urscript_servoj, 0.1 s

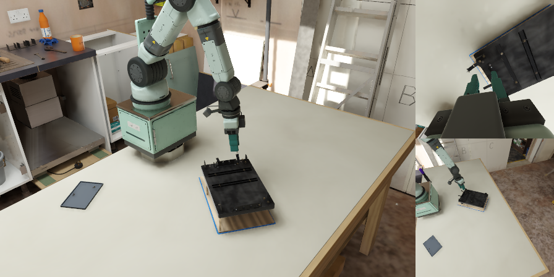R joints -2 32 7 131 -5 12 -20, 372 34 149, 9 6 -99, 56 -83 0, 30. Camera 1074 -874 838, -59 64 -50, 75 66 -3
servoj([-0.0342, 0.5643, 0.1242, 2.2849, -0.0896, 0.2042, -0.3573])
rq_move(173)

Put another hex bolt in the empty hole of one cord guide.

servoj([0.1429, 0.4935, 0.1908, 2.3366, -0.1385, 0.2419, -0.4954])
